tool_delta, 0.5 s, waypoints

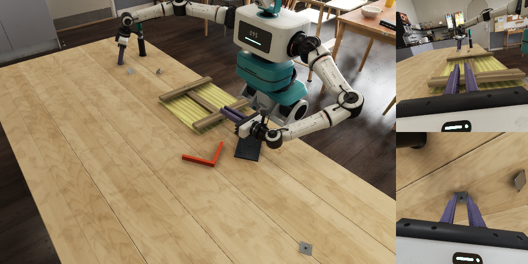R -470 822 1609, -31 95 -2, 7 0 -100, 28. L 111 749 1014, -66 3 75, 75 0 66, 13. Base. Camera 839, 0 65 76, 100 1 0

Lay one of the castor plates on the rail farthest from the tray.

R500499498500500500472 L500500500 B500500500
